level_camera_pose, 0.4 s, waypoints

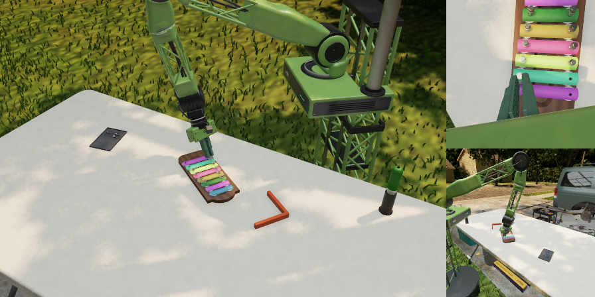R -42 1092 1435, 29 90 -32, -71 -2 -70, 8. Base. Camera 1123, 1 59 81, 100 -1 0
R490773609529590468429498430008 B500500500

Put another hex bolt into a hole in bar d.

R490773609529590468429498430000
